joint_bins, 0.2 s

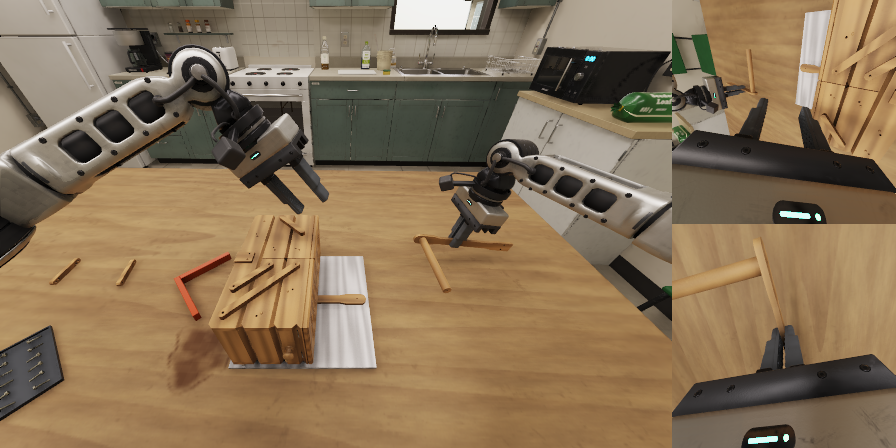R joints 77 43 -76 69 -92 86 -70, 549 -265 95, 2 18 -98, 100 9 3, 5. L joints 82 36 -63 95 -75 83 -131, 463 54 259, -1 -58 -82, 16 80 -57, 44. Torso joints 353. Base. Camera 126 2 477, 78 2 -62, 2 -100 0

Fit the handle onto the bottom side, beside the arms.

126 136 135 158 139 127 114 0 125 121 133 113 134 117 138 103 128 128 128 128
